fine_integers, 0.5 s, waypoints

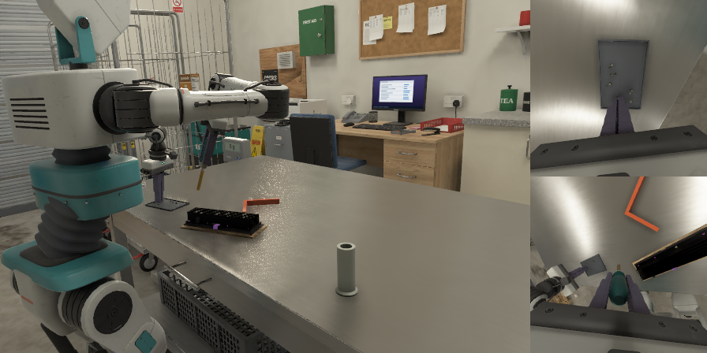R 448 -20 211, 0 41 -91, -54 -77 -35, 30. L 476 288 16, -2 13 -99, -99 -17 0, 2. Base. Camera -490 -983 472, 77 59 -25, 59 -80 -6
44769,-1998,21115,-26185,7702,1641,3019,47597,28766,1645,-23361,19667,1505,192,0,0,0

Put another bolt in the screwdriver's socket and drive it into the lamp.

44761,-2008,21188,-26178,7700,1639,0,47502,28666,2446,-23413,19716,1419,26,1,-2,1
